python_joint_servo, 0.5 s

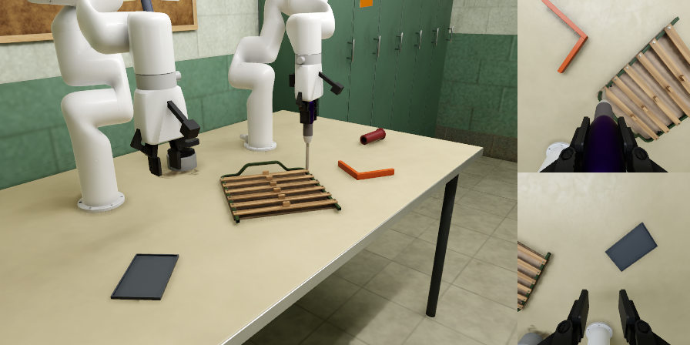R joints -20 -19 15 137 6 62 -8, 429 -351 220, 0 0 -100, 0 -100 0, 40. L joints 77 -37 -48 143 -31 66 58, 379 204 202, 2 2 -100, 17 -98 -1, 36. Camera 1127 -812 512, -64 68 -37, 73 68 -2
right.servo_j([-0.341, -0.337, 0.262, 2.393, 0.098, 1.078, -0.144])
right.gripper.move(0.040)
left.servo_j([1.339, -0.639, -0.840, 2.494, -0.536, 1.157, 1.013])
left.gripper.move(0.036)

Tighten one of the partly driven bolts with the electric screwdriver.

right.servo_j([-0.341, -0.338, 0.262, 2.394, 0.098, 1.077, -0.144])
left.servo_j([1.339, -0.639, -0.839, 2.496, -0.533, 1.160, 1.013])
left.gripper.move(0.000)
